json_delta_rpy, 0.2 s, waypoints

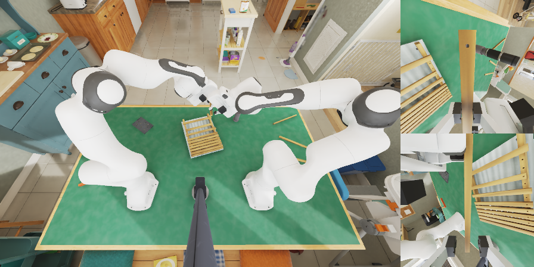R 437 -82 1017, -9 72 -69, -13 -69 -71, 30. L 544 -61 996, -13 -69 -71, 10 -72 69, 15. Head 0 60. Camera -93 0 1656, 50 0 -87, 0 -100 0

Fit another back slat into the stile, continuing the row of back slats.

{"right": {"position": {"x": 3.2, "y": -19.4, "z": 17.6}, "rotation": {"roll": -1.0, "pitch": 0.0, "yaw": 0.0}, "grip": 0.88}, "left": {"position": {"x": -4.2, "y": 1.4, "z": -2.4}, "rotation": {"roll": 1.0, "pitch": -1.8, "yaw": -1.6}, "grip": 0.14}, "head": {"pan": -0.1, "tilt": 0.0}}
